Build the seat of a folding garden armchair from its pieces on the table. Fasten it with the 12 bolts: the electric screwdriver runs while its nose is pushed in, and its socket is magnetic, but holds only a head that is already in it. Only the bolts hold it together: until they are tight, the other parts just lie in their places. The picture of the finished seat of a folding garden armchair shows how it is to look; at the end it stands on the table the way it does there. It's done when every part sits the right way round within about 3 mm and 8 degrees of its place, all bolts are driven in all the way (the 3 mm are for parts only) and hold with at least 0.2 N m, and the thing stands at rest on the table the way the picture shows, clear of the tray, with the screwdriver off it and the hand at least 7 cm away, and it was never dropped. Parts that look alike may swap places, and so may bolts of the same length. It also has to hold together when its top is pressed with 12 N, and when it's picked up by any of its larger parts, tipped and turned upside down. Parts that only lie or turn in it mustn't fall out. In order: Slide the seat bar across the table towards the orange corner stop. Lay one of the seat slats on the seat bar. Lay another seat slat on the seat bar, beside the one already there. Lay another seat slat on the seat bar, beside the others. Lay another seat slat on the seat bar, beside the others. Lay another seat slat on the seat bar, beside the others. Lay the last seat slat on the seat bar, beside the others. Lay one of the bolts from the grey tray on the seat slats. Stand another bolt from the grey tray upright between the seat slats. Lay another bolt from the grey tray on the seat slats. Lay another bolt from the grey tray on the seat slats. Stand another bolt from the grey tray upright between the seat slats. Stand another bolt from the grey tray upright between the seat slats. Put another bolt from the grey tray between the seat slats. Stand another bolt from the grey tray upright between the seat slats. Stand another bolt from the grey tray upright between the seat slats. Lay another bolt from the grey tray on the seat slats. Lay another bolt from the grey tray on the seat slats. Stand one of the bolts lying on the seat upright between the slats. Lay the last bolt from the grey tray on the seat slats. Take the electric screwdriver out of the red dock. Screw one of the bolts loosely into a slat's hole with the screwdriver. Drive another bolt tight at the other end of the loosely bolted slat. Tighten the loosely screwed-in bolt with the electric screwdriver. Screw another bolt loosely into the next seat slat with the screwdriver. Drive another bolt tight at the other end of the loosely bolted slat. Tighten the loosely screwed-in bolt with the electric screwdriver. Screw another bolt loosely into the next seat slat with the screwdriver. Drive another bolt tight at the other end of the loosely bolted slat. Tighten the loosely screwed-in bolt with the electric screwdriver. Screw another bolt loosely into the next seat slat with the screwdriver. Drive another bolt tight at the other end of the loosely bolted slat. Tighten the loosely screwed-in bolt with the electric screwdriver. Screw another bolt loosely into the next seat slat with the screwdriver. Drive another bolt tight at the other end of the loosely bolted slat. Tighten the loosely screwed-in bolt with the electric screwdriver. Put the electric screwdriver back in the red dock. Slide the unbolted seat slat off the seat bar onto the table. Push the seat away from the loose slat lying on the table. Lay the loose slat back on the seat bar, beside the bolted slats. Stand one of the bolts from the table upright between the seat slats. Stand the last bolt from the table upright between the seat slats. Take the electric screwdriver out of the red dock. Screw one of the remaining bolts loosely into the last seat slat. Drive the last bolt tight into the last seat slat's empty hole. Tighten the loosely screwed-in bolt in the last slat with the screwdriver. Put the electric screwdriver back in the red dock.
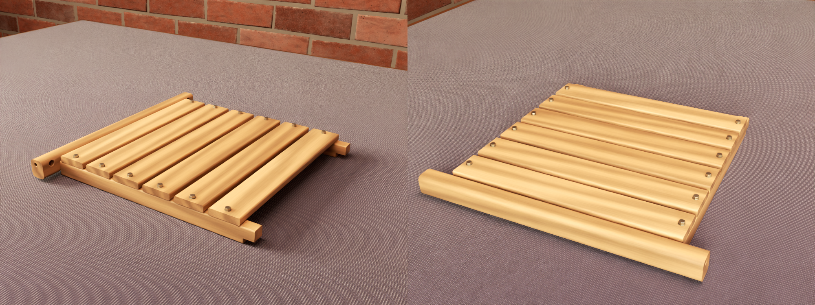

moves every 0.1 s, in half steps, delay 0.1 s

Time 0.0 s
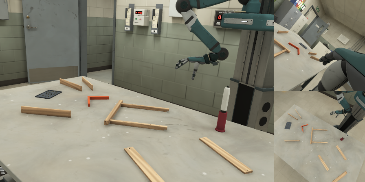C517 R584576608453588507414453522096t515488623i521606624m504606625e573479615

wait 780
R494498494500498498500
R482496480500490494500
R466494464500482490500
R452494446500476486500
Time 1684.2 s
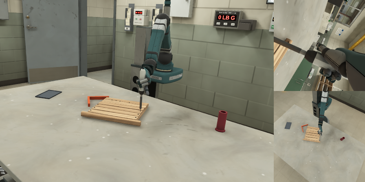C517 R506582536423534446555490417000t565596579i521532568m504534559e547503650

hold
hold
R500500502
hold
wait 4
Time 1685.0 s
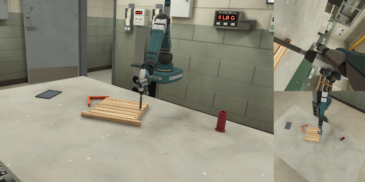C517 R506583536423534446555490417000t565596579i521532568m504534559e547503650

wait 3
R500500500
hold
R500502502
hold
R502502502500500498500
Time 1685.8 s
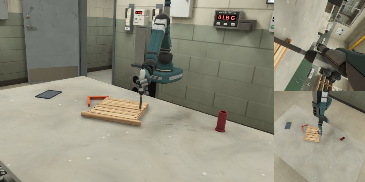C517 R506583536423534446555490417000t565596579i521532568m504534559e547503649

hold
R500504500
hold
hold
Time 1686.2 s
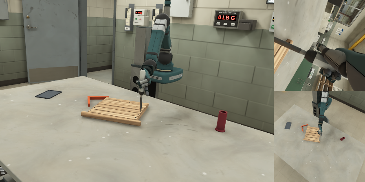C517 R506583537423535446554490417000t565596579i521532568m504534559e547503649

hold
hold
hold
hold
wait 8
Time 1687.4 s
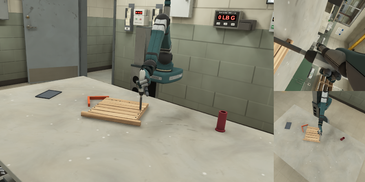C517 R506584537423535446554490417000t565596579i521532568m504534559e547503649

hold
hold
hold
hold
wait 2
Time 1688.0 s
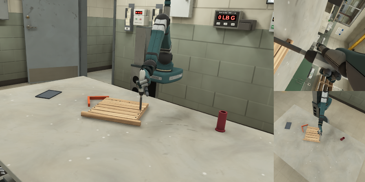C517 R506584537423535446554490417000t565596579i521532568m504534559e547503649

hold
hold
hold
hold
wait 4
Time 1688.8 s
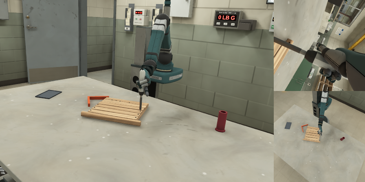C517 R506584537423535446554490417000t565596579i521532568m504534559e547503649

hold
hold
hold
hold
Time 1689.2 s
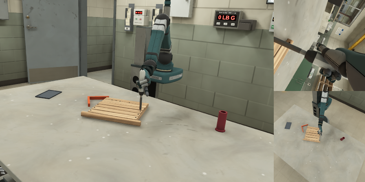C517 R506584537423535446554490417000t565596579i521532568m504534559e547503649

hold
hold
hold
hold
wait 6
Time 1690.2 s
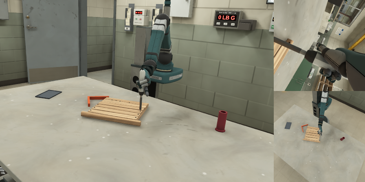C517 R506584537423535446554490417000t565596579i521532568m504534559e547503649

hold
hold
hold
R502500502
R502502502
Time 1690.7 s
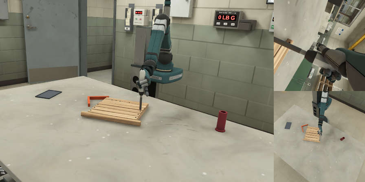C517 R506584537423535446554490417000t565596579i521532568m504534559e547503649

hold
R502502500
hold
R500502502
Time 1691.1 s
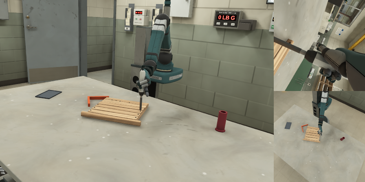C517 R506584537423535446554490417000t565596579i521532568m504534559e547503649

R500502502
hold
R502502500
hold
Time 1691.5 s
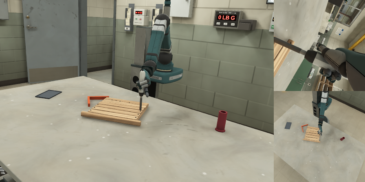C517 R506585537423535446554490417000t565596579i521532568m504534559e547503649

hold
R502500502
hold
hold
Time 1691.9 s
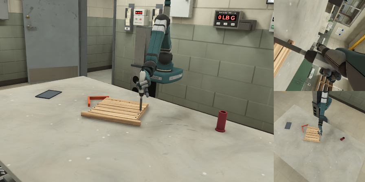C517 R506585537423535446554490417000t565596579i521532568m504534559e547504649

R500500500
hold
hold
hold
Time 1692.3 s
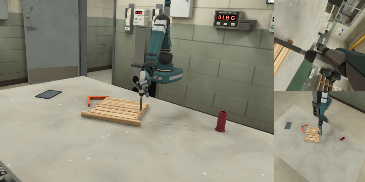C517 R506585537423535446554490417000t565596579i521532568m504534559e547504649

hold
hold
hold
hold
hold
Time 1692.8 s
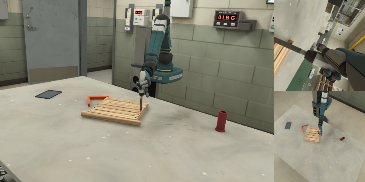C517 R506585537424535446554490417000t565596579i521532568m504534559e547504649

hold
hold
hold
hold
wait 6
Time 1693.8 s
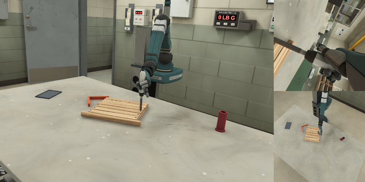C517 R506585537424535446554490417000t565596579i521532568m504534559e547504649

hold
hold
hold
hold
hold
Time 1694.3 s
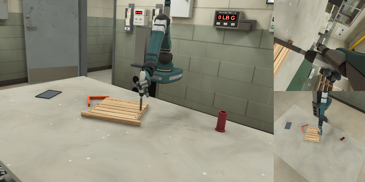C517 R506585537424535446554490417000t565596579i521532568m504534559e547504649

hold
hold
hold
hold
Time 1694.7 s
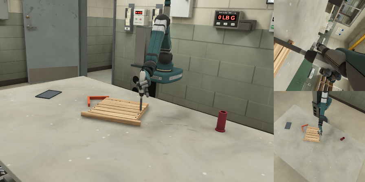C517 R506585537424535446554490417000t565596579i521532568m504534559e547504649

hold
hold
hold
hold
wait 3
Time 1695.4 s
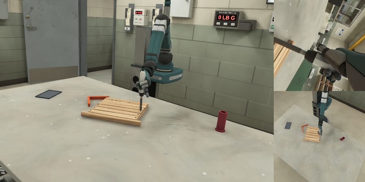C517 R506585537424535446554490417000t565596579i521532568m504534559e547504649

hold
hold
hold
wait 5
R500498500
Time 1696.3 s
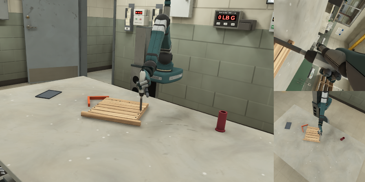C517 R506585537424535446554490417000t565596579i521532568m504534559e547504649

R500496500
R500494500
R500494500
hold
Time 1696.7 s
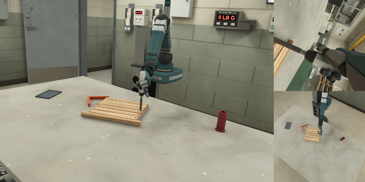C517 R506585537423535446554490417000t565596579i521532568m504534559e547503649

R500500500
hold
R502502500
hold
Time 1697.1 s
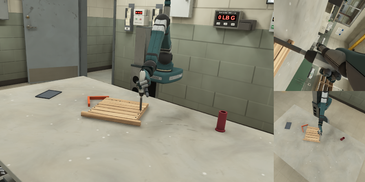C517 R506585537423535446554490417000t565596579i521532568m504534559e547504649

hold
R500500500
hold
hold
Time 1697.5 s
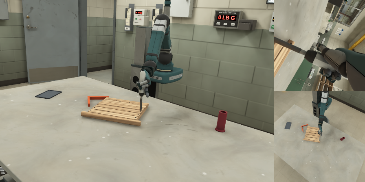C517 R506585537423535446555490417000t565596579i521532568m504534559e547504649

hold
hold
hold
hold
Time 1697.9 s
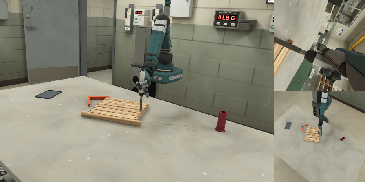C517 R506585537423535446554490417000t565596579i521532568m504534559e547504649

hold
hold
hold
hold
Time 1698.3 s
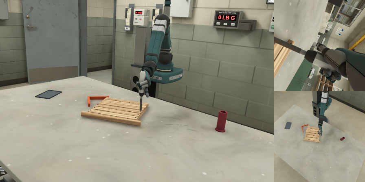C517 R506585537423535446554490417000t565596579i521532568m504534559e547504649

hold
hold
hold
hold
hold
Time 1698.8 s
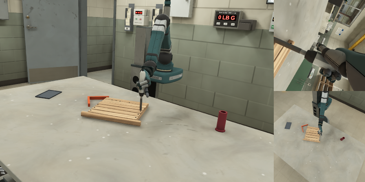C517 R506585537423535446554490417000t565596579i521532568m504534559e547504649

hold
hold
hold
hold
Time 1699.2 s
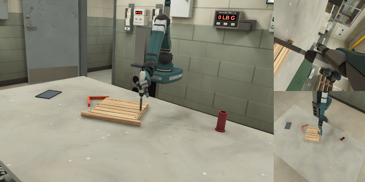C517 R506585537423535446554490417000t565596579i521532568m504534559e547504649

hold
hold
hold
hold
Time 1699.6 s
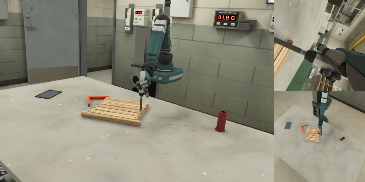C517 R506585537423535446554490417000t565596579i521532568m504534559e547504649

hold
hold
hold
hold
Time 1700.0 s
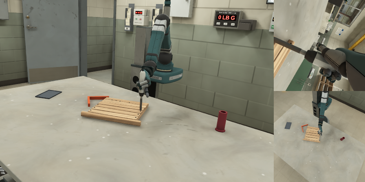C517 R506585537423535446554490417000t565596579i521532568m504534559e547504649

hold
hold
hold
hold
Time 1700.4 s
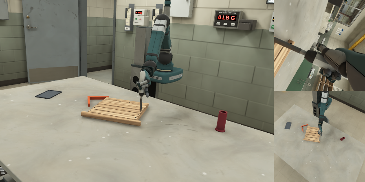C517 R506585537423535446554490417000t565596579i521532568m504534559e547504649

hold
hold
hold
hold
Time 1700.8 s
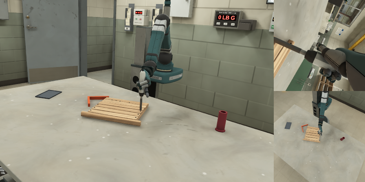C517 R506585537423535446554490417000t565596579i521532568m504534559e547504649

hold
hold
hold
hold
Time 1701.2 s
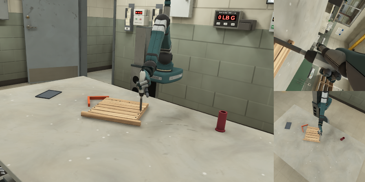C517 R506585537423535446554490417000t565596579i521532568m504534559e547504649

hold
hold
hold
hold
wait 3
